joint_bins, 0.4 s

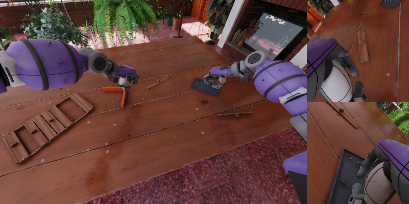R joints 60 57 -16 64 89 -63 -53, 558 -460 26, 8 4 -100, 84 54 9, 5, tips 18 32 106, 18 61 108, 6 44 74, -10 40 66. L joints 123 18 -112 74 100 -30 -2, 618 -45 77, 3 -4 -100, -56 83 -6, 5, tips 18 -33 106, 18 -61 108, 6 -43 74, -10 -41 66. Torso joints 359. Base. Head -17 50. Camera 180 -22 474, 61 -19 -77, -29 -96 0

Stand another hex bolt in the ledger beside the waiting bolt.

124 127 128 131 128 131 129 12 128 128 128 128 128 128 128 128 128 128 128 128 128 128 128 128 128 128 128 12 128 128 128 128 128 128 128 128 128 128 128 128 128 128 128 128 128 128
